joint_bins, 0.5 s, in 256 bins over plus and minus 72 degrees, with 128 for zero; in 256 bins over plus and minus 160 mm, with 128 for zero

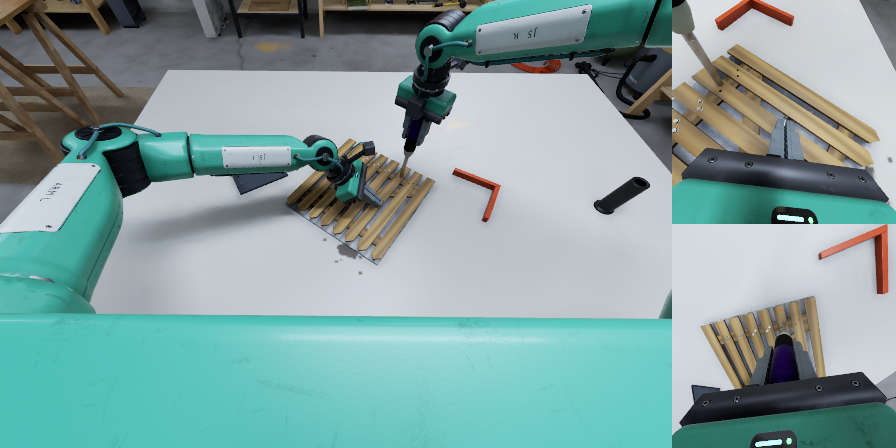R joints 114 29 -127 92 -69 66 91, 635 -181 168, 0 -1 -100, -64 -77 0, 29. L joints 74 22 -99 91 -74 38 -45, 537 -102 36, -12 -70 -71, -99 17 0, 2. Torso joints 587. Base. Camera 122 0 602, 52 0 -85, 1 -100 0

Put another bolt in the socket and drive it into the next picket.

128 128 128 128 128 128 128 0 128 128 128 128 128 128 128 0 128 128 128 128
